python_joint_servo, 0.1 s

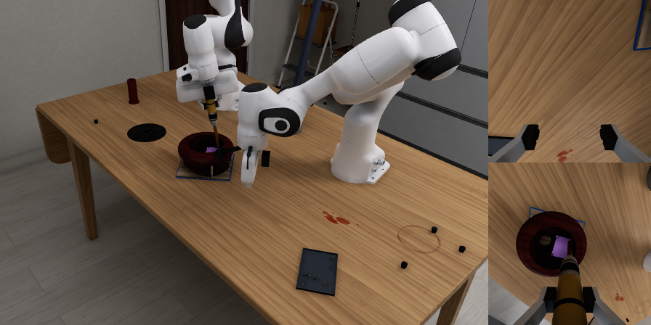R joints 23 4 22 129 9 53 -21, 411 10 232, -16 4 -99, -86 49 16, 30. L joints -78 44 81 148 -67 49 -172, 467 276 114, 0 0 -100, -76 -66 0, 71. Camera 1236 1090 859, -57 -63 -53, -75 66 3
right.servo_j([0.394, 0.070, 0.380, 2.245, 0.152, 0.934, -0.373])
right.gripper.move(0.030)
left.servo_j([-1.361, 0.772, 1.417, 2.575, -1.169, 0.849, -3.001])
left.gripper.move(0.071)

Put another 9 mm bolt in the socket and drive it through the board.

right.servo_j([0.393, 0.066, 0.380, 2.242, 0.154, 0.942, -0.373])
right.gripper.move(0.000)
left.servo_j([-1.362, 0.773, 1.417, 2.575, -1.169, 0.848, -3.001])
